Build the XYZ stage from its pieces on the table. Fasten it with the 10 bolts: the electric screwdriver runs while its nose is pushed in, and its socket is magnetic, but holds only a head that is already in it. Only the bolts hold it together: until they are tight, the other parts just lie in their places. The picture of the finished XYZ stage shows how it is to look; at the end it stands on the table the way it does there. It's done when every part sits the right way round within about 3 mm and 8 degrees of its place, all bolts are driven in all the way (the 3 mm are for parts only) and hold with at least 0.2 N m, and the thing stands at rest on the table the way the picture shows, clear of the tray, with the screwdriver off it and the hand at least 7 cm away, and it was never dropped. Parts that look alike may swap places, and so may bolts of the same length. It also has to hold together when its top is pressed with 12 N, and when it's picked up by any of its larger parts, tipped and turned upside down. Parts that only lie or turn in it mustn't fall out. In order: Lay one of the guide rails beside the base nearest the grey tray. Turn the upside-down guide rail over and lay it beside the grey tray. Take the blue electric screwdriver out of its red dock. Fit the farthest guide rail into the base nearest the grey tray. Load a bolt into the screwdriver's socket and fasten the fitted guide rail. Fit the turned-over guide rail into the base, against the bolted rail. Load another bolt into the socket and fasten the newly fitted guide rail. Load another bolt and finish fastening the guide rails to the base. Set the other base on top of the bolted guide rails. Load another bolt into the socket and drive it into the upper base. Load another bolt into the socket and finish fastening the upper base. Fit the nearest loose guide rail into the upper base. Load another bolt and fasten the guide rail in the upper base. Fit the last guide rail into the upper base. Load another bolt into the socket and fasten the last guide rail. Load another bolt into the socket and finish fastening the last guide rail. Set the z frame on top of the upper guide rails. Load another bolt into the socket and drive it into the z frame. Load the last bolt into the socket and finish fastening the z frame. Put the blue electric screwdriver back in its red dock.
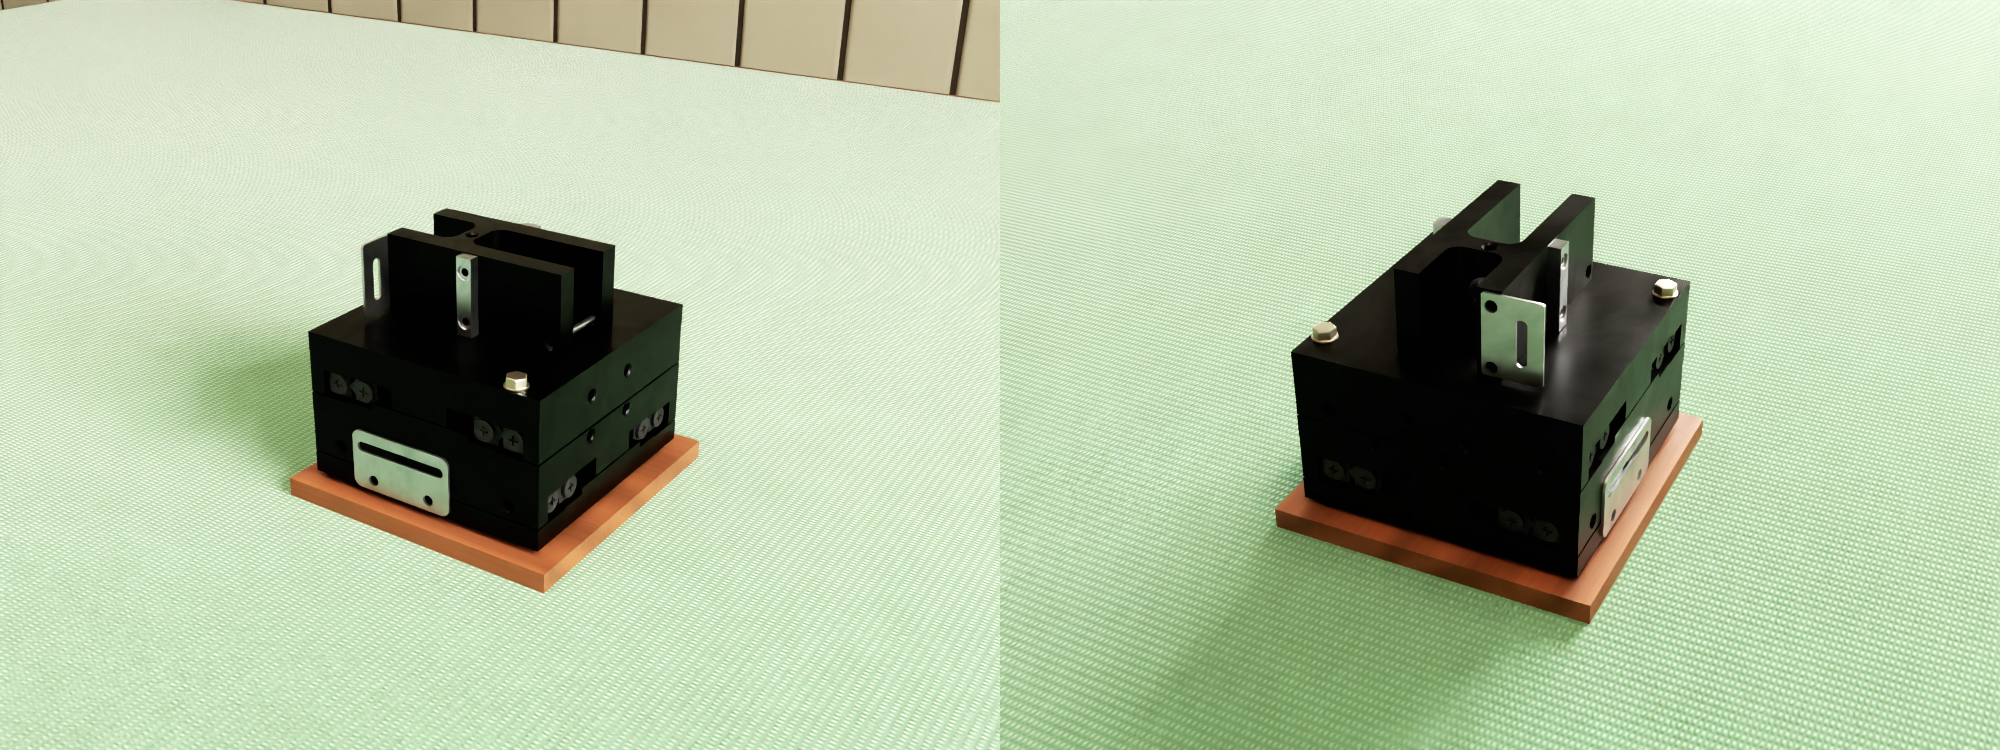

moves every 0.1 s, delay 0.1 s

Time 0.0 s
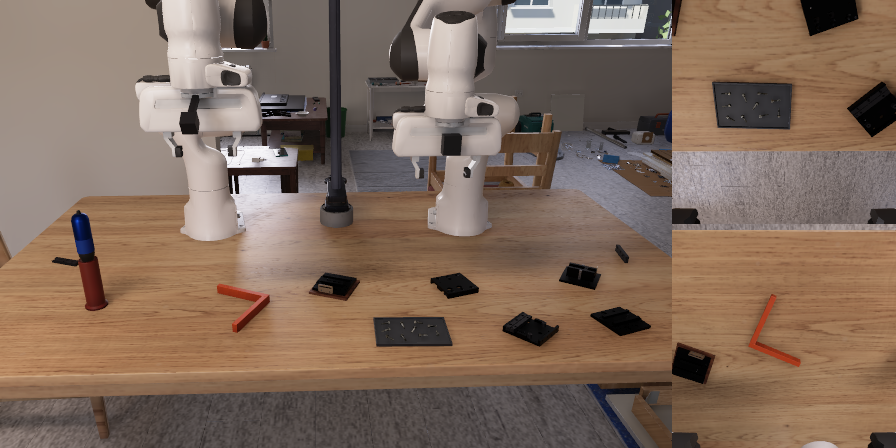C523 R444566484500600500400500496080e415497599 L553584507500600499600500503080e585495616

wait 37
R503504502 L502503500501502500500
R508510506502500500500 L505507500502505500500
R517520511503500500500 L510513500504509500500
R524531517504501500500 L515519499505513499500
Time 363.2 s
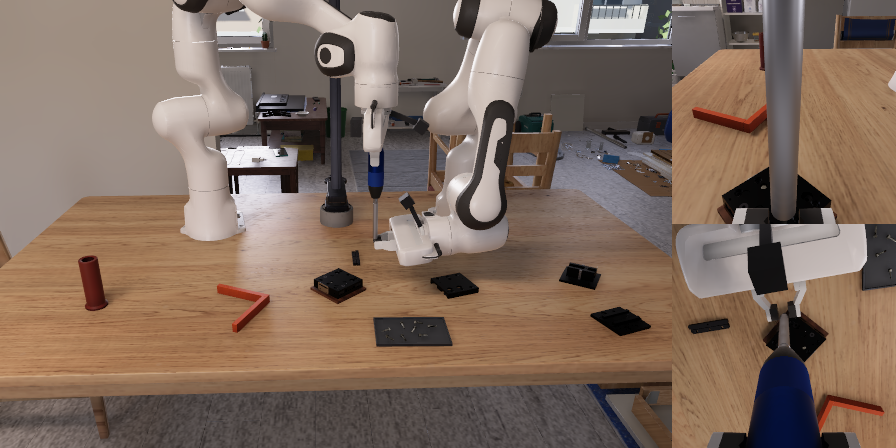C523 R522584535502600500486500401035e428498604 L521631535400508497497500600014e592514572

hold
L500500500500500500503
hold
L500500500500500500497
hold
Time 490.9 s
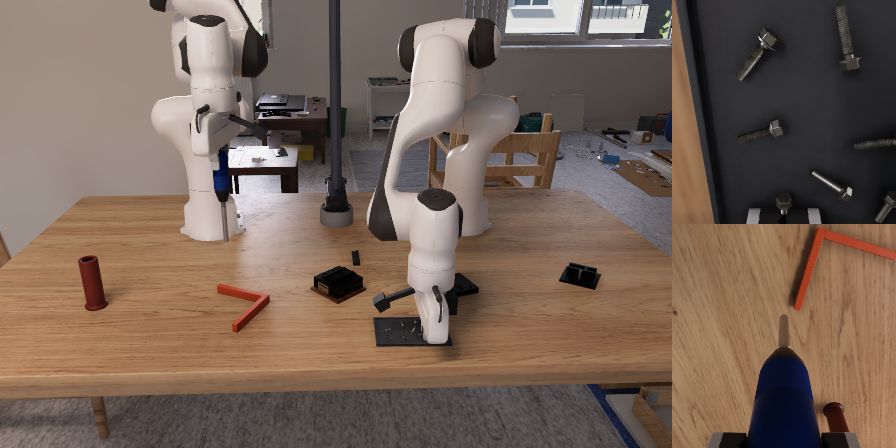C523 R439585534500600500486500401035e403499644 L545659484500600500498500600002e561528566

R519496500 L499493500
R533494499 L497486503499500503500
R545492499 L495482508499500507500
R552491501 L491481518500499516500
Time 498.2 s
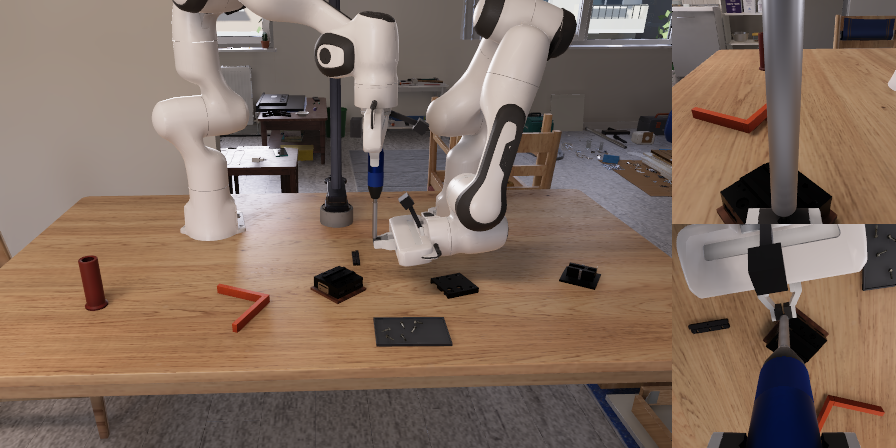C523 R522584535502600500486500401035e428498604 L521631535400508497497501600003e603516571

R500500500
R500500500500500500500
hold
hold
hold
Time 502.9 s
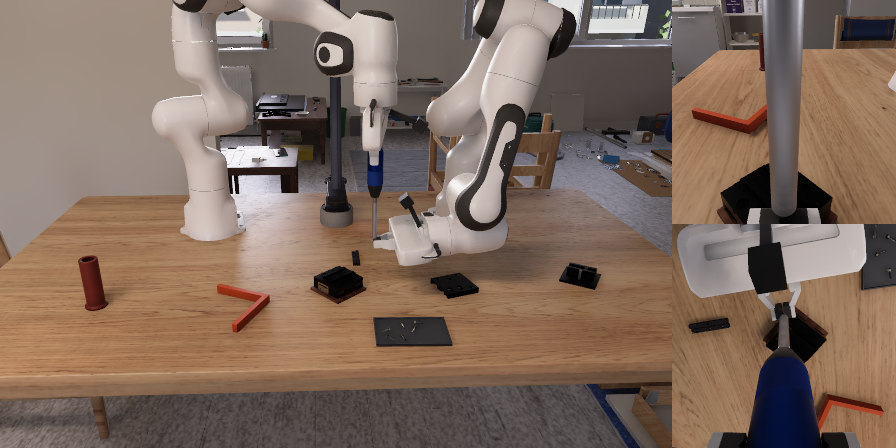C523 R521583535502600500486500401035e428498604 L521631535400508497497501600002e603516571

hold
hold
hold
hold
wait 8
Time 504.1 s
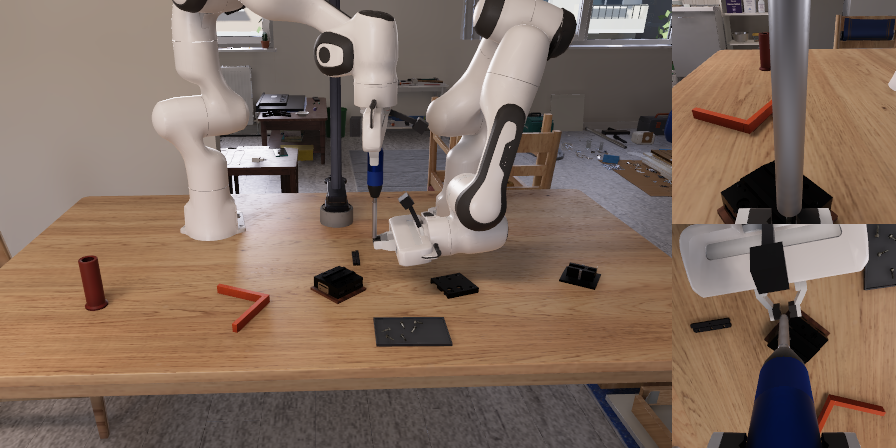C523 R521584535502600500486501401035e428498604 L521631535400508497497501600011e603516571

hold
hold
hold
hold
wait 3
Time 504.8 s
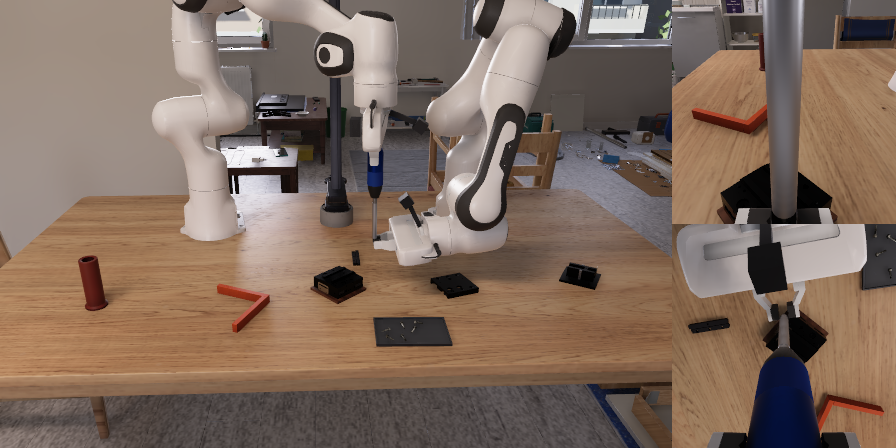C523 R521584535502600500486500401035e428498604 L521631535400508497497501600012e603516571

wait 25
R500497500
R500494500
R500489500
R501485500 L500501500
R497487499 L500502500
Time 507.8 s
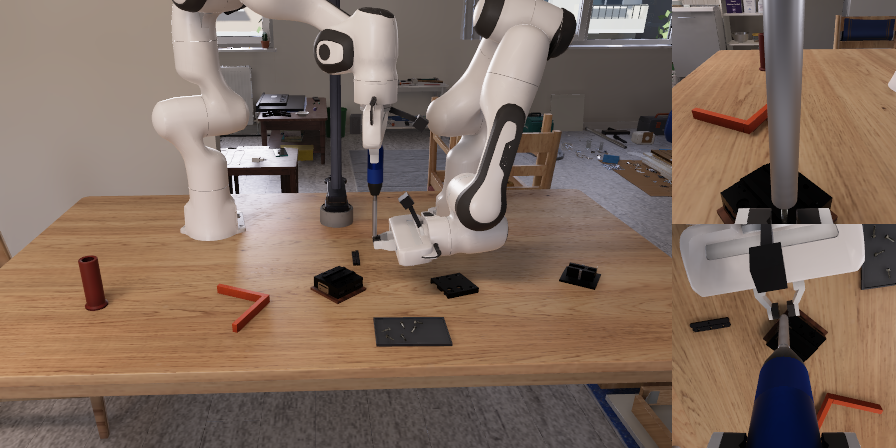C523 R521582535502600500486500401035e428497605 L521631535400508497497501600012e603516571

R490494499 L500503500
R479506498501500500500 L499504500500500498500
R469519498 L497505500500500495500
R461529497502500500500 L492506501500500491488
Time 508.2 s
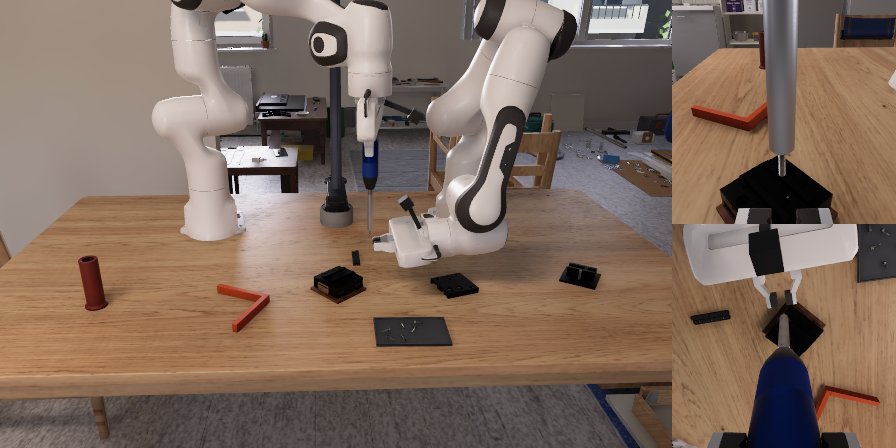C523 R517579535502600500487500401035e426497608 L521632535400509497497501600012e603517570

R457532497 L488507502501500486500
R460531497501501500500 L488506502501500485500
R469529497501501500500 L490504502500500487500
R480523498 L494503502500499491500
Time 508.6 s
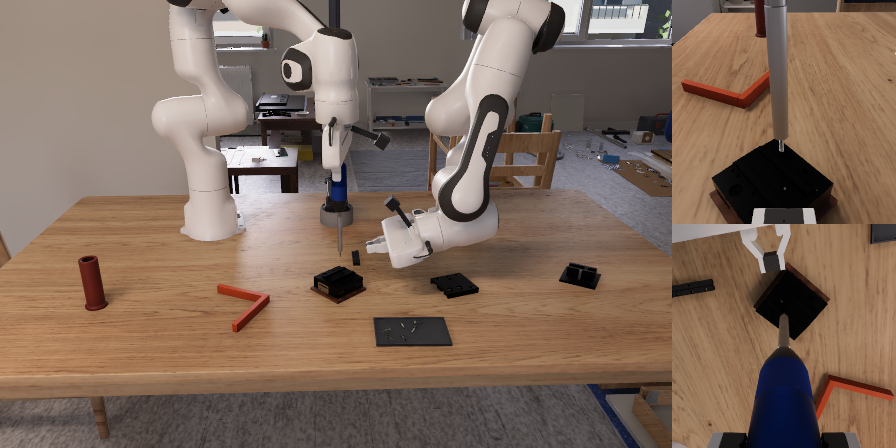C523 R500593533503600502486502401035e422496612 L517635536403525497497500600000e596513574

R490517500
R497510501
R499505501
hold
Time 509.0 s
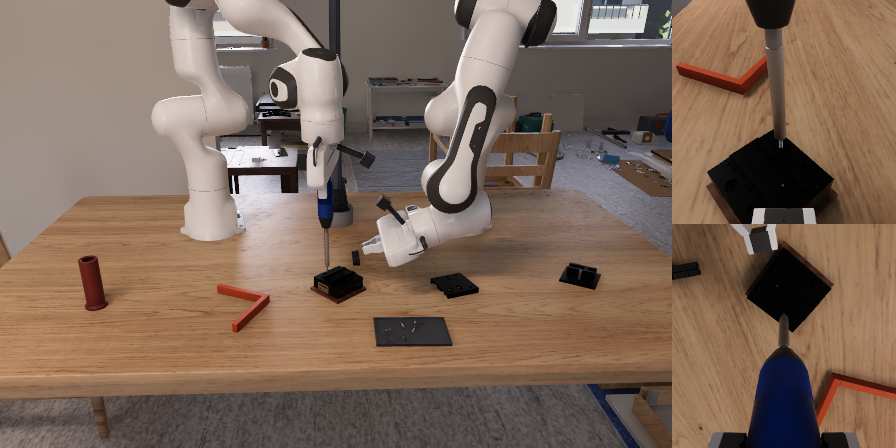C523 R494601533502600503486503401035e422496610 L515636536406533497496500600000e593511576

hold
R500499501
hold
hold
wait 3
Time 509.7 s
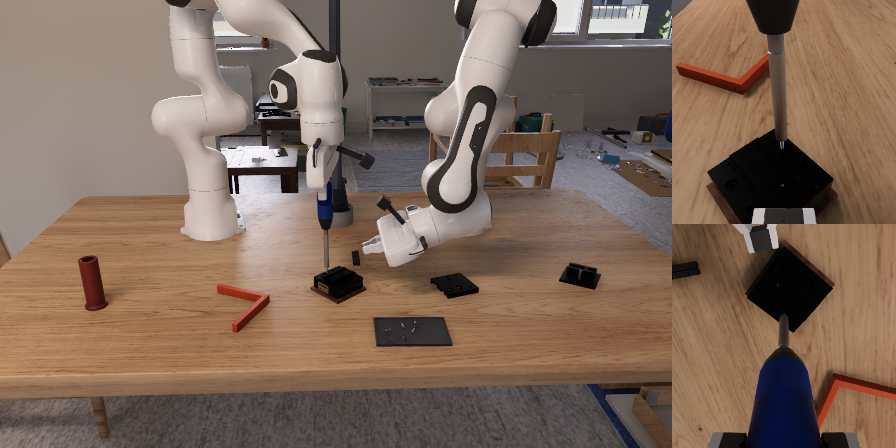C523 R494602533502600503486503401035e422496610 L515635536406533497496500600000e593511576

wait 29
R499500500
R497502502
R496503503
R498503502
R500502500
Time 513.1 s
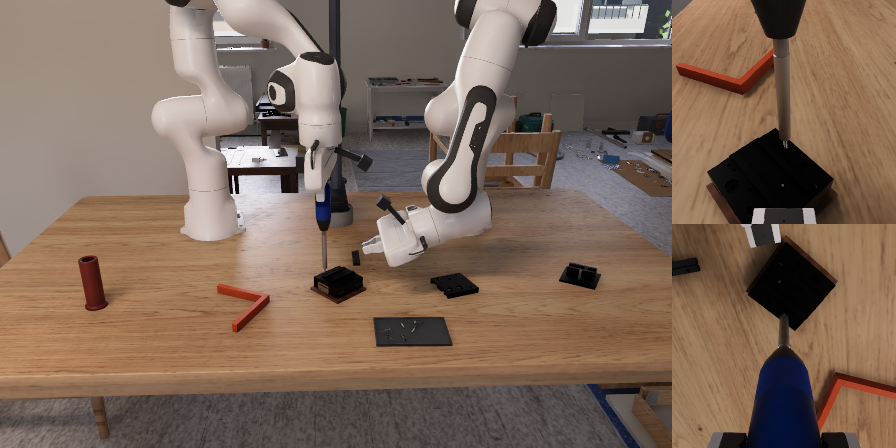C523 R493603534502600503486503401035e421496611 L515635536406533497496500600000e593511576

R501502500
R500501500
R499501500
R499501500
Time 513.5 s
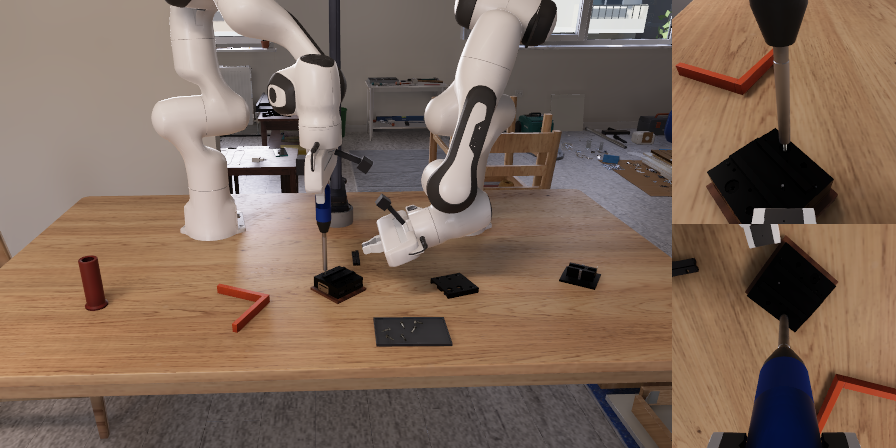C523 R493604534503600503486503401035e422496610 L515635536406533497496500600000e593511576

R499500499
R500500499
R501500499
R502499500
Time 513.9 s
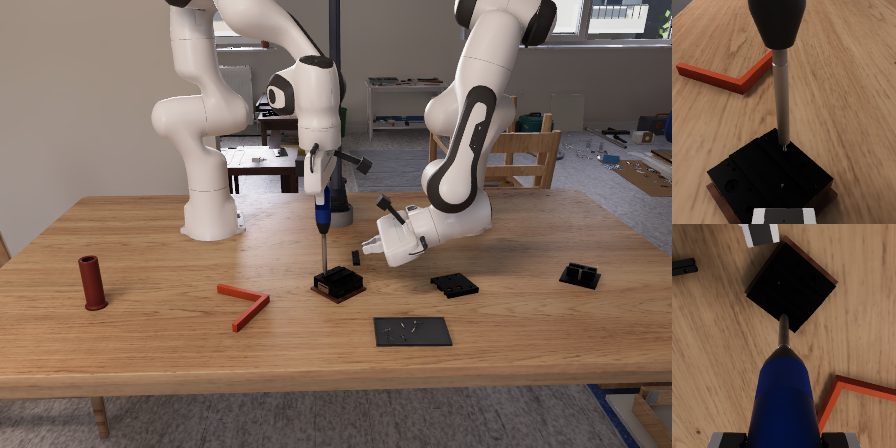C523 R493605534503600503486503401035e422496610 L515635536406533497496500600000e593511576

R502499501
R501499502
R500499502
R499499501
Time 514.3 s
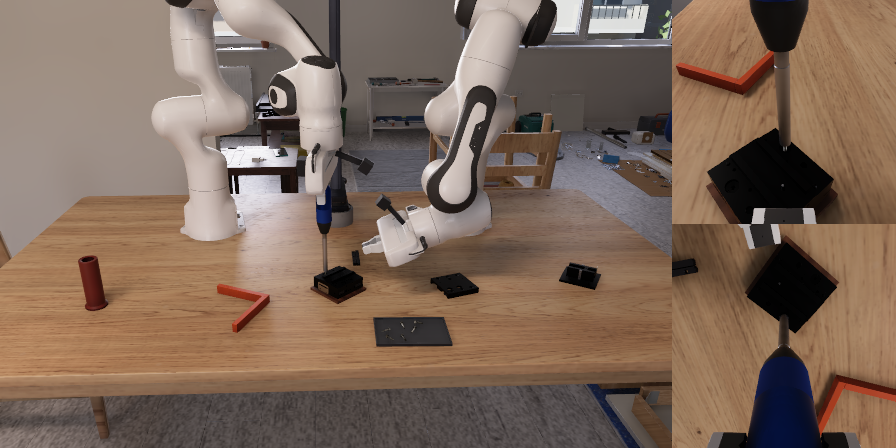C523 R494605534502600503486503401035e422496610 L515635536406533497496500600000e593511576

R498499501
hold
R498499499501500500500
hold
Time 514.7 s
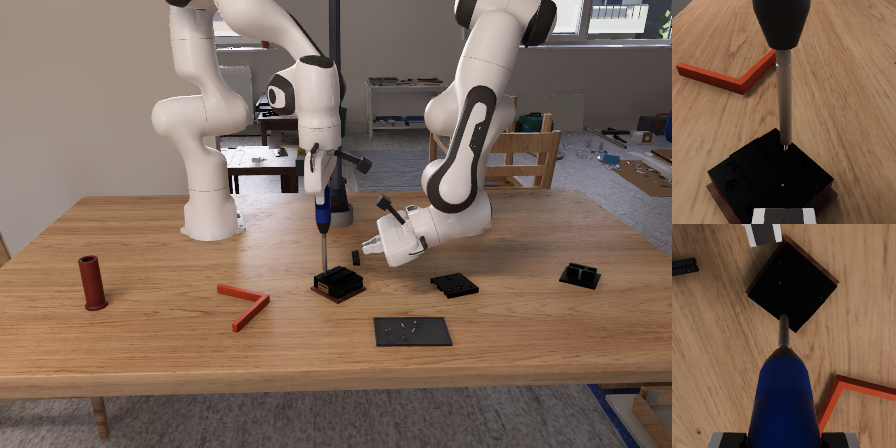C523 R493604534503600502486503401035e422496610 L515635536406533497496500600000e593511576

R501500499
R502501500
R501501500
hold
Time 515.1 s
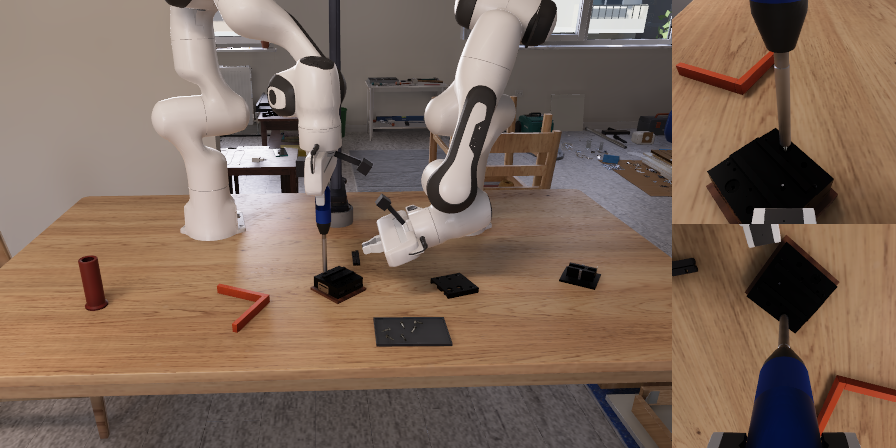C523 R493605534503600503486503401035e422496610 L515635536406533497496500600000e593511576

R500500500
hold
hold
hold
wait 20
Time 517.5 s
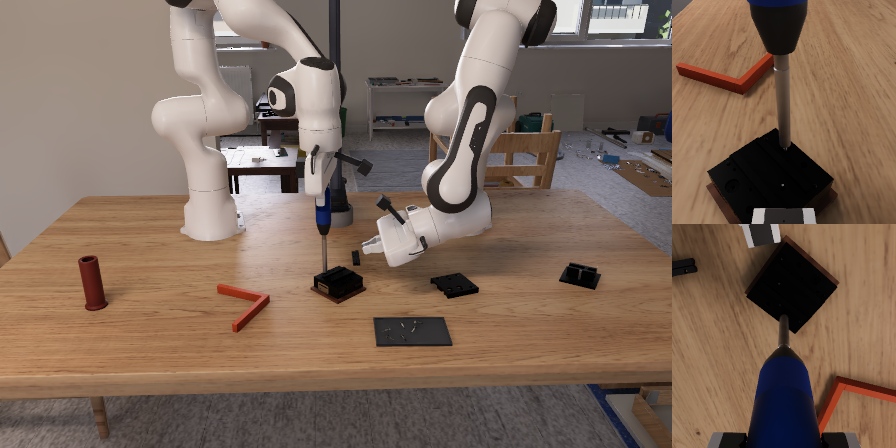C523 R493605534502600503486503401035e422496609 L515635536406533497496500600000e593511576

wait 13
L499501500
L495503500
L490505500
L483508500
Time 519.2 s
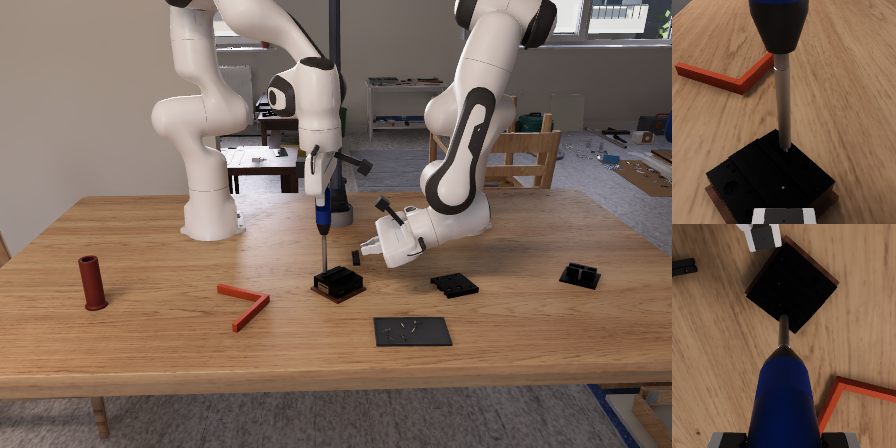C523 R493605534503600503486503401035e422496609 L514636536406533497496500600000e593512575

L478511499
L476512499
L478512499
L481511500
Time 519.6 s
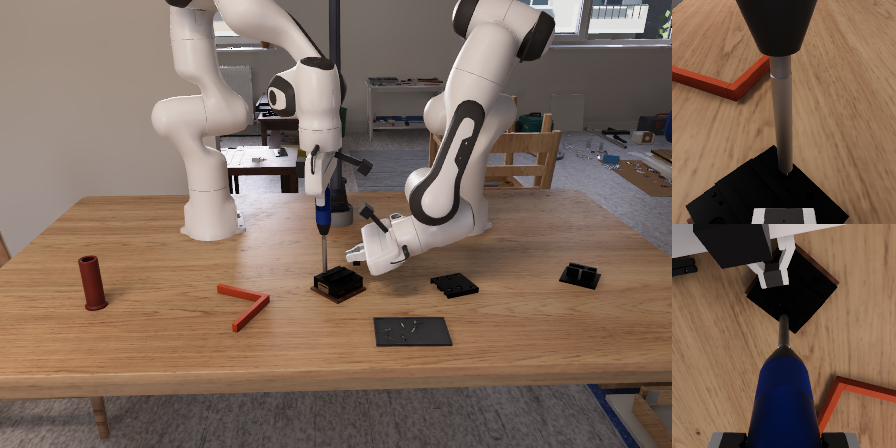C523 R493605534502600503486503401035e422496609 L505641536406533497497500600000e591517569

L486511500
L491508500
L496506500
L499503500
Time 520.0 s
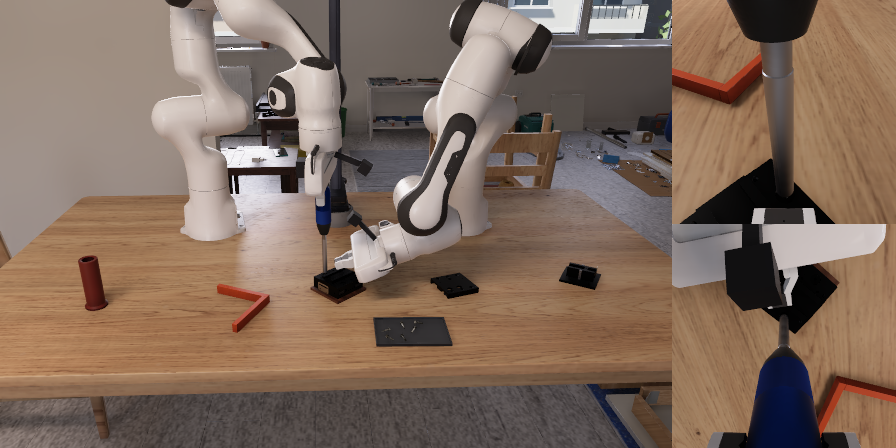C523 R493605534503600503486503401035e422496609 L499645536406533497497500600000e588522564

L500502500
L500502500
L500502500
L500502501
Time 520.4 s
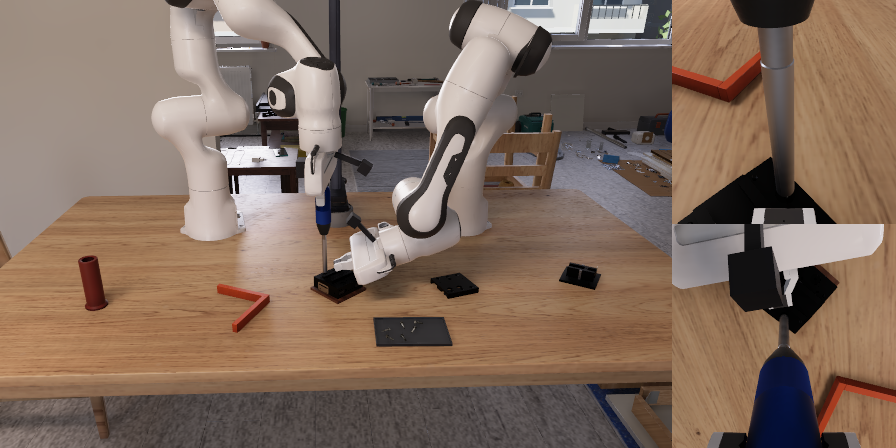C523 R493605534503600503486503401035e422496609 L499646535406533497497500600000e588523563

hold
L500501500
L501501499
hold
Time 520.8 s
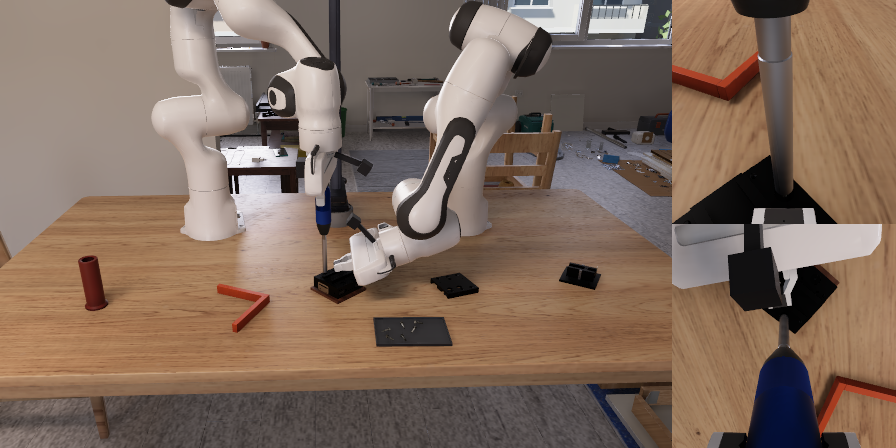C523 R493605534502600503486503401035e422496609 L499647536406533497496500600000e588524563

hold
hold
L500501500
hold
L500502500
hold
L500503501
hold
hold
L500503500
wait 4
R500500500
R500502500
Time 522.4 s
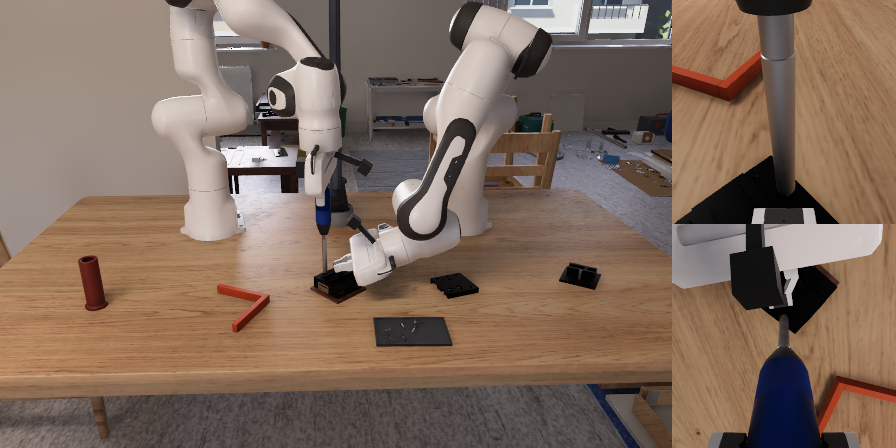C523 R493605534503600503486503401035e422496609 L499647535405532497497501600000e588524562

R500504500
R500504500
R500505500
hold
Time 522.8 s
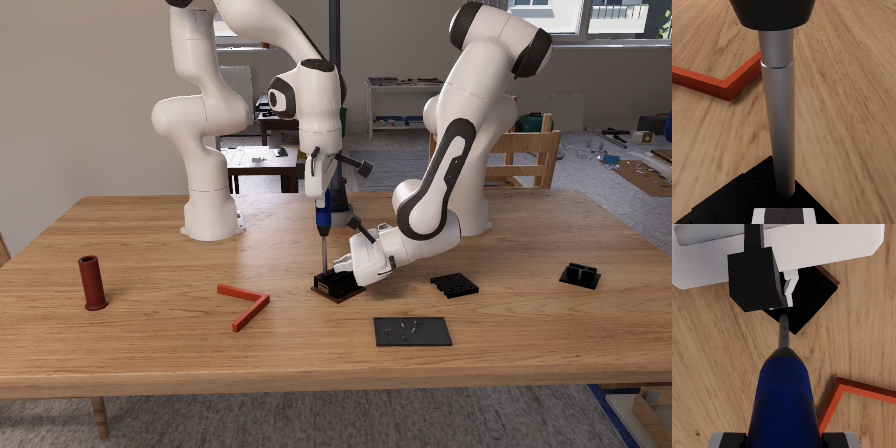C523 R493606534502600503486503401035e422496609 L499647535405532497497501600000e588524562

R500504500
R500504501
R500504501
hold
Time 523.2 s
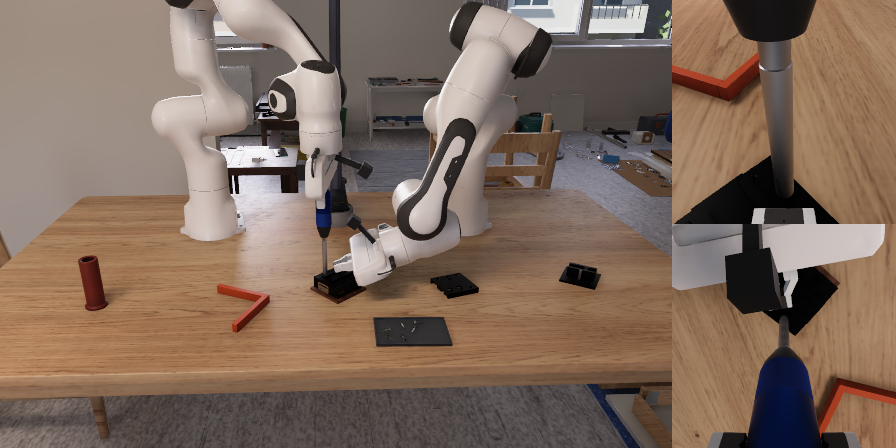C523 R493607534502600503486503401035e423496608 L499647535405532497497501600000e588524562

hold
hold
hold
R499504500
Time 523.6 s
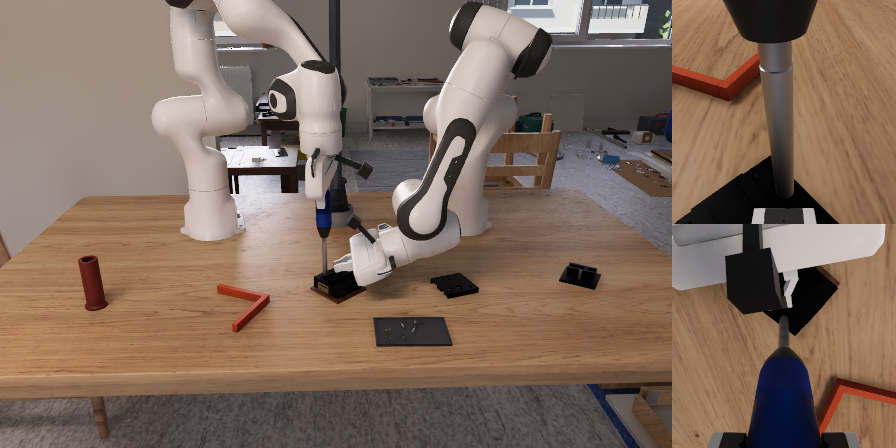C523 R493607534502600503486503401035e423496608 L499647535405532497497501600000e588524562

R499505500
hold
R500504501
R500504501
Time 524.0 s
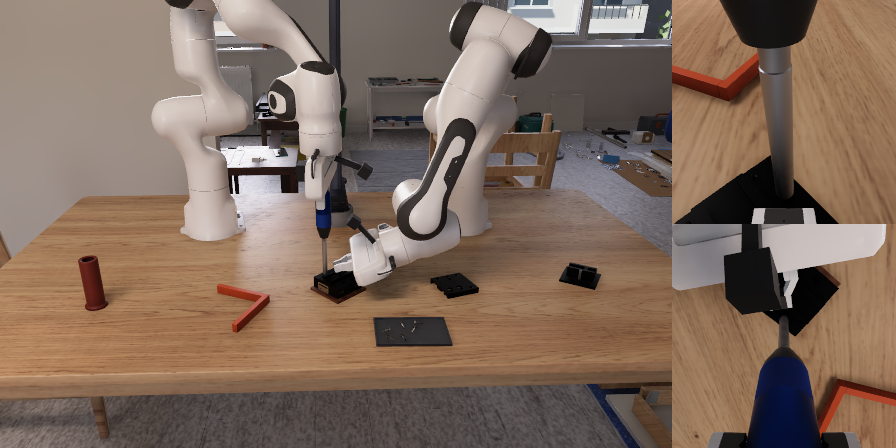C523 R493607534502600503486504401035e423496608 L499647535405532497497501600000e588524562

R500505501
hold
hold
R499505501
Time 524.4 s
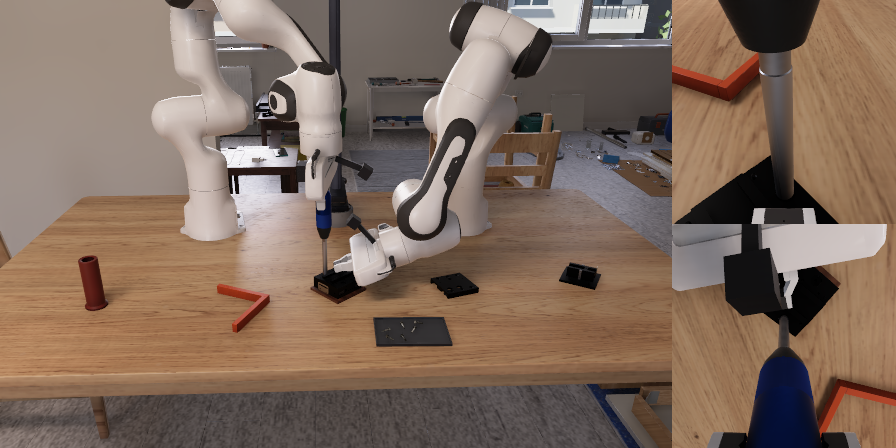C523 R493607534502600503486503401035e423496608 L499647535405532497497501600000e588524562

hold
hold
R500505501
hold
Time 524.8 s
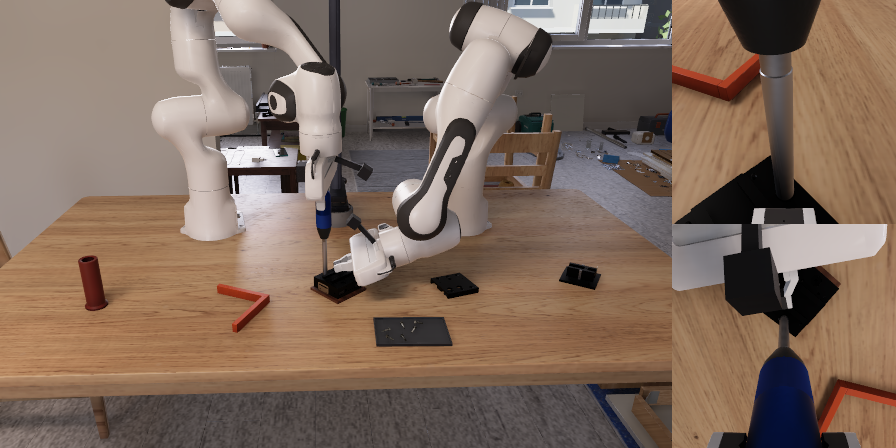C523 R493608534502600503486503401035e423496608 L499647535405532497497501600000e588524562

R499506501
hold
hold
hold
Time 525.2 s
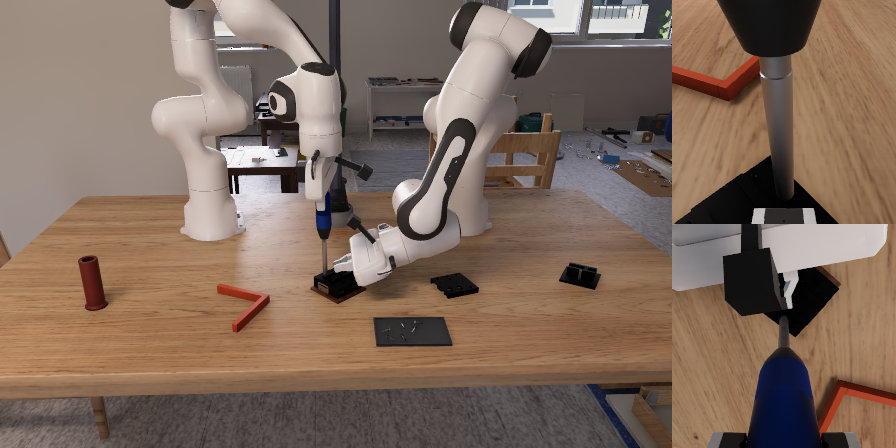C523 R493608534502600503486503401035e423496608 L499647535405532497497501600000e588524562

hold
hold
R500506501
hold
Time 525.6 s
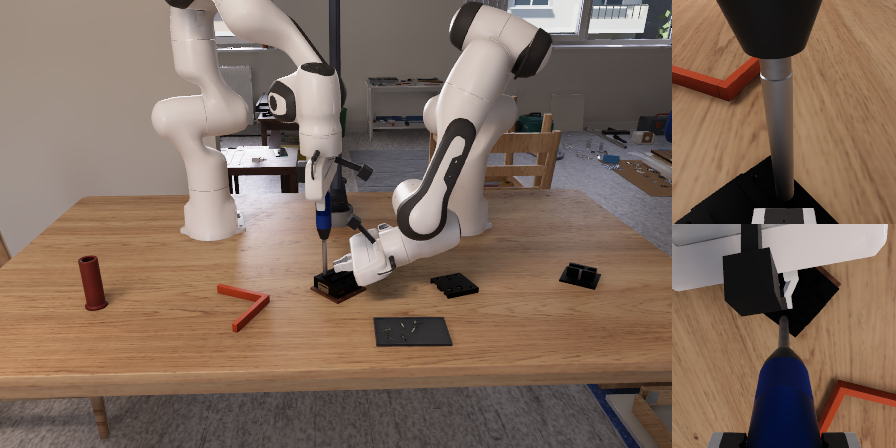C523 R493608534502600503486503401035e423496607 L499647535405532497497501600000e588524562

hold
hold
hold
R499506501
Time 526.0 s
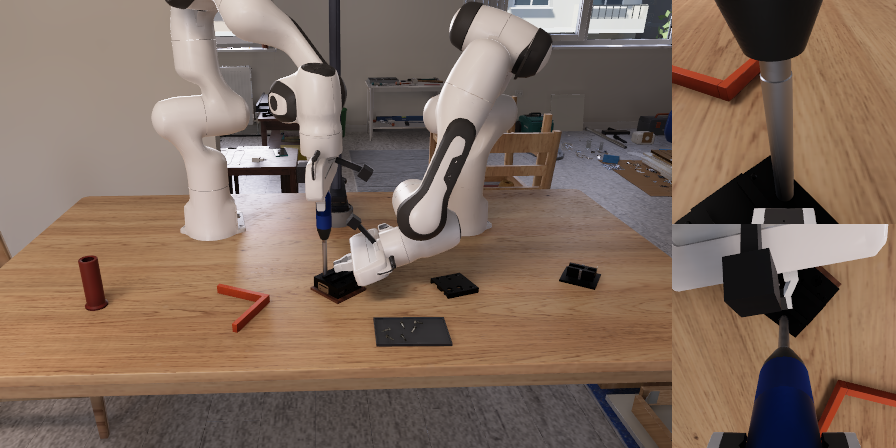C523 R493608534502600503486503401035e423496607 L499647535405532497497501600000e588524562

hold
hold
hold
hold
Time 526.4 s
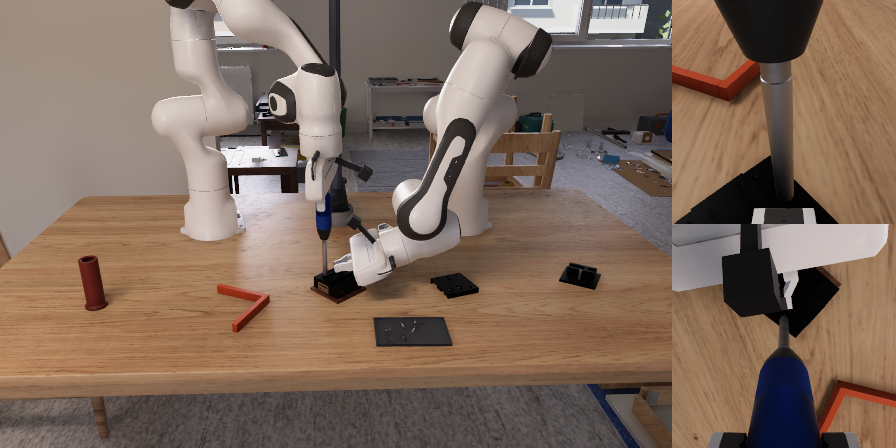C523 R493608534502600503486503401035e423496607 L499647535405532497497501600000e588524562

hold
hold
hold
hold
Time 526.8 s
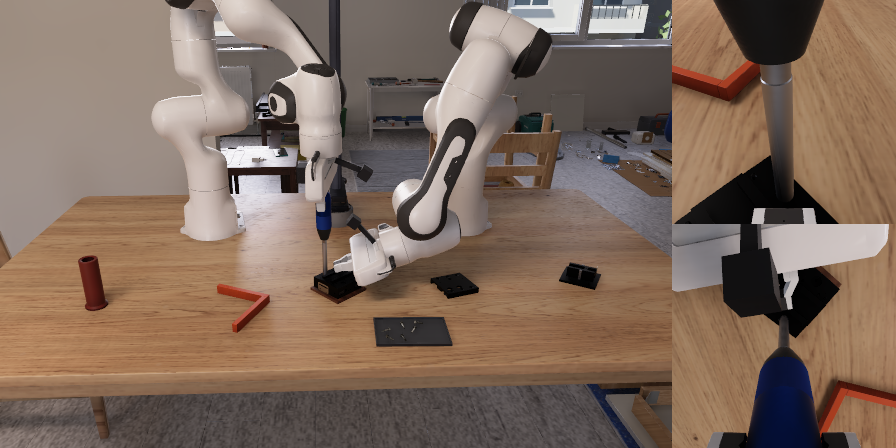C523 R493608534502600503486503401035e423496607 L499647535405532497497501600000e588524562

R500506501
hold
hold
hold
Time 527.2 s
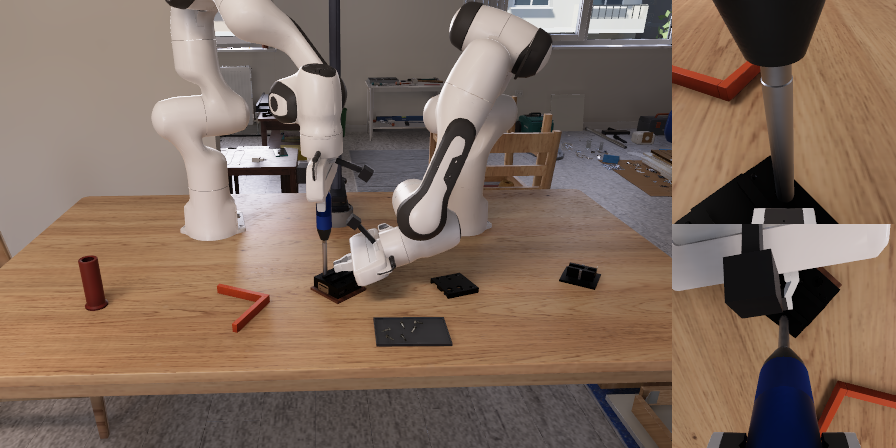C523 R494608534502600503487503401035e423496607 L499647535405532497497501600000e588524562

hold
hold
hold
hold
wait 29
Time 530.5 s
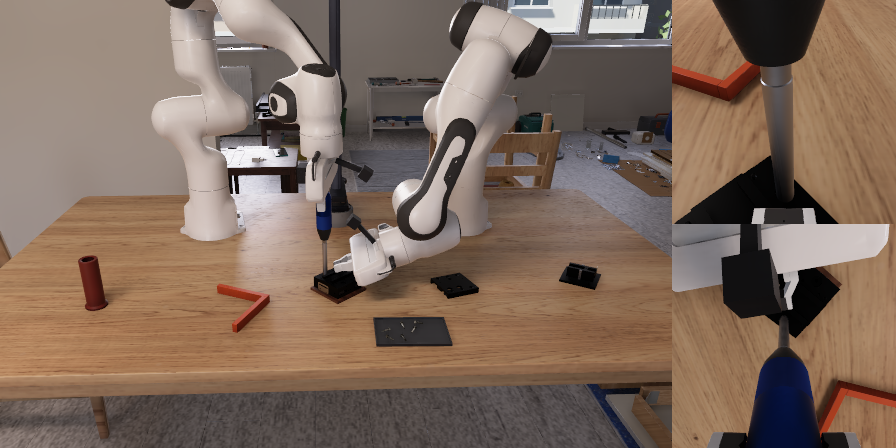C523 R494608534502600503486503401035e423496607 L499647535405532497497501600000e588524562

hold
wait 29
R499505501
R499503501
R499499501
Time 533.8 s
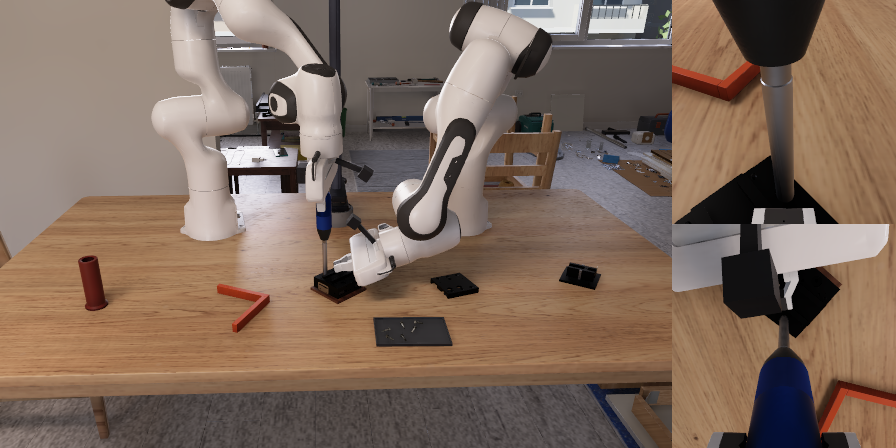C523 R493608534502600503486503401035e423496607 L499647535405532497497501600000e588524562

R499494501
R499489501
R499484501
R500481500
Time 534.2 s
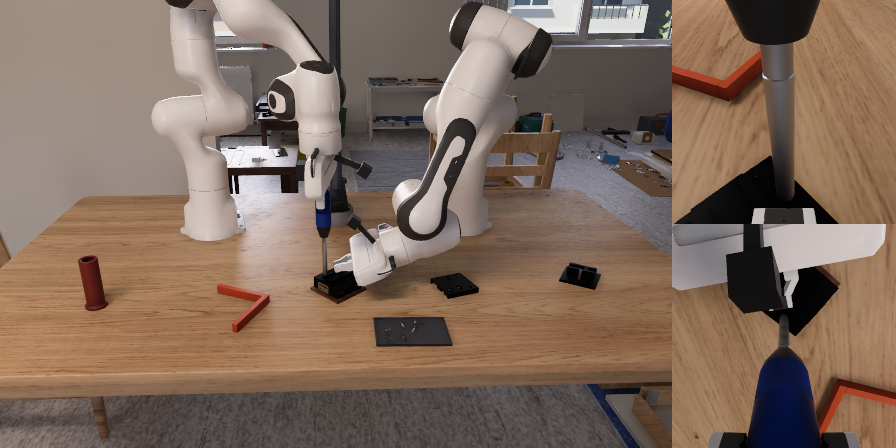C523 R493606534503600503486503401035e422496609 L499647535405532497497501600000e588524562

R500483499
R498483499 L501502501
R488484499 L503500501
R477485500 L506495500
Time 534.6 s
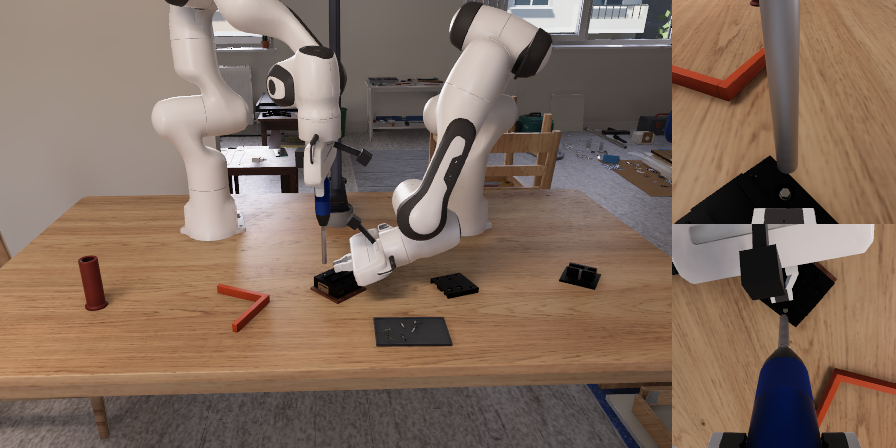C523 R493599534502600503486504401035e420495613 L499647536405532497497501600000e588524562

R463487500 L510488500
R453487500499500501500 L513484500500502498514
R449488500 L513486497499506493510
R448488501499500502500 L513491493499510487500
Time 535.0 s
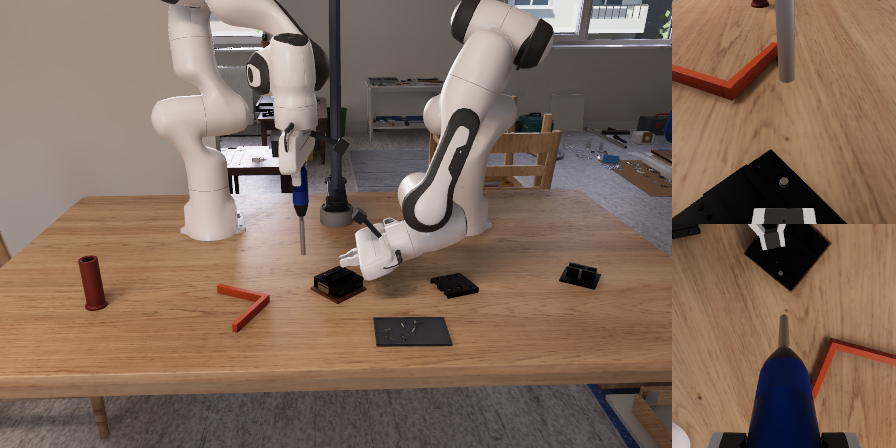C523 R478593534503600502486503401035e414495623 L503643536406534497497500600000e589519567

R447489501 L513497489498515481500
R448489500 L513502485496520476500
R448489499 L513504481494522474500
R450489499499500502500 L514504478492524475500
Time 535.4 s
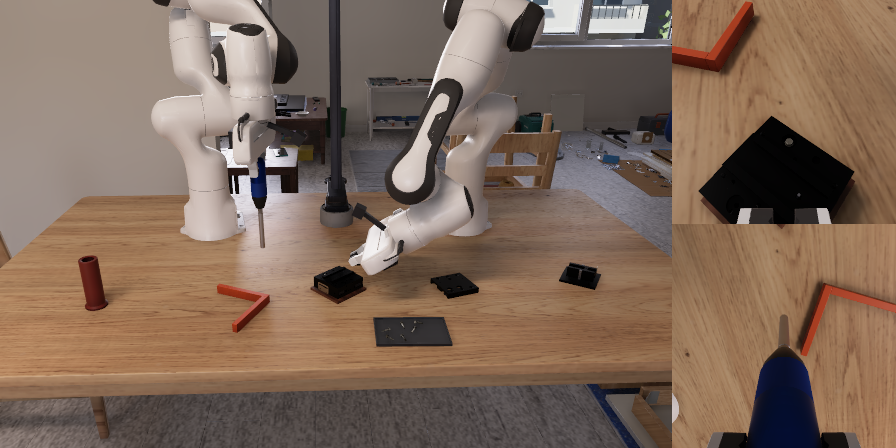C523 R456589534502600501487502401035e407497636 L509641532419557515519501598010e585513574

R462491500 L515504477490525477500
R476494500 L516504477489527480500
R489497500 L517504477488529483500
R497499500 L519505475488530485500
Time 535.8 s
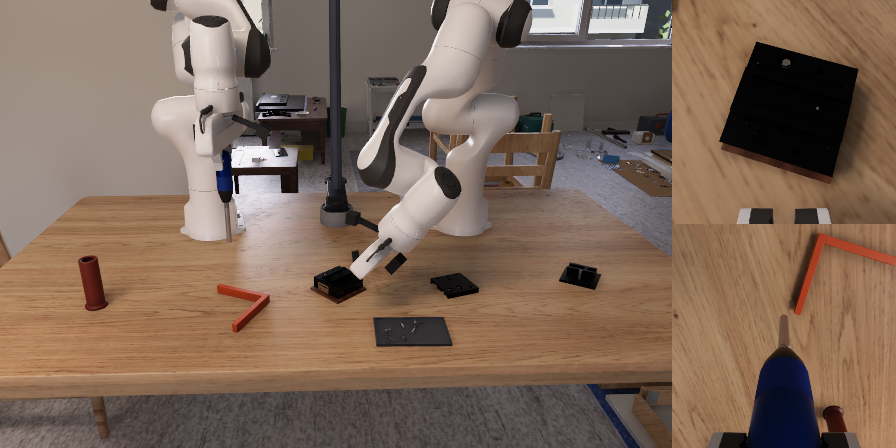C523 R439585534500600500487500401035e404499643 L516642522451582530554501584010e579513575

L519506474488530488500
L519506473488531491500
L519505472489533494500
L519505471489533495500
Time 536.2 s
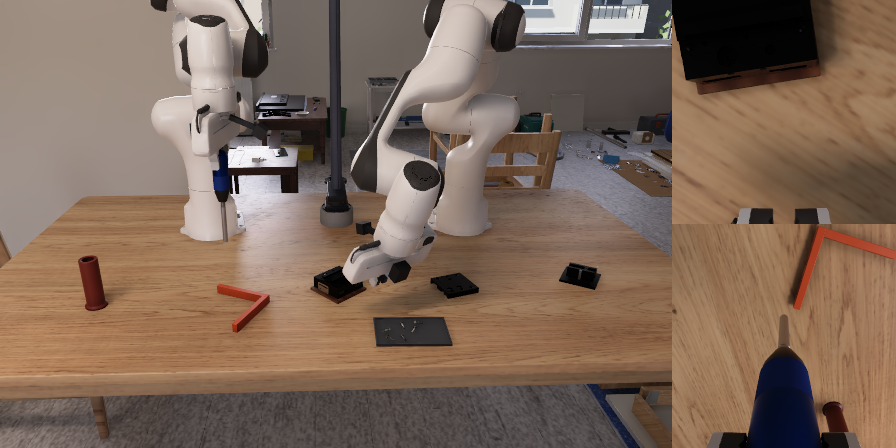C523 R439585534500600501487500401035e404499644 L524644511481593530586501552010e575516572

L519505470488533496500
L518504471488533498500
L518504472487532500500
L517505473486530501500
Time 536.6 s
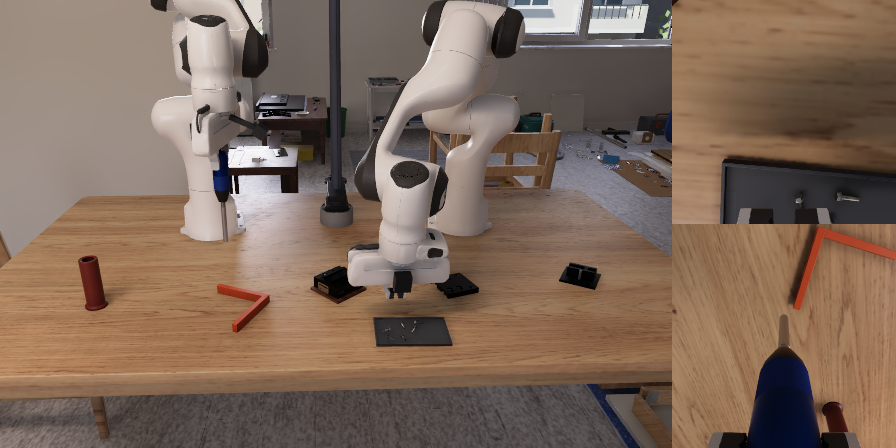C523 R439585534500600501487500401035e404499644 L532646499498598519600501504010e575519569

L514508477487526502500
L510512481490520502500
L506515489494512501500
L503515495497505501500
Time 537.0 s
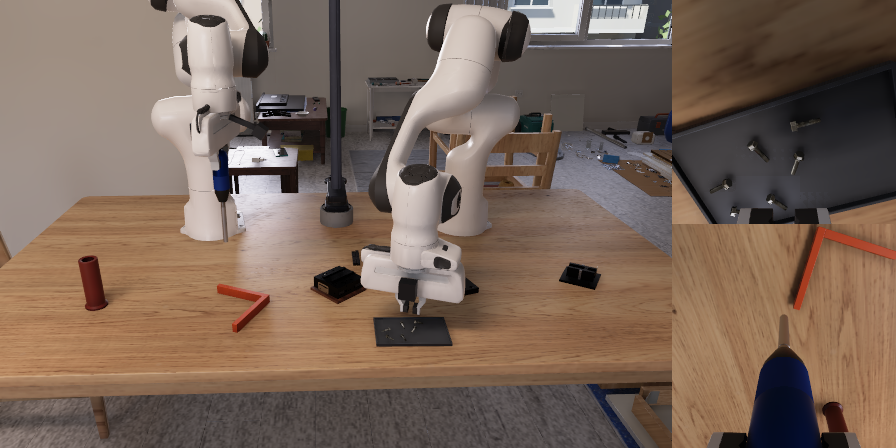C523 R439585534500600501487500401035e404499644 L538649488500600502594500465010e577521566

L501511498
hold
hold
hold
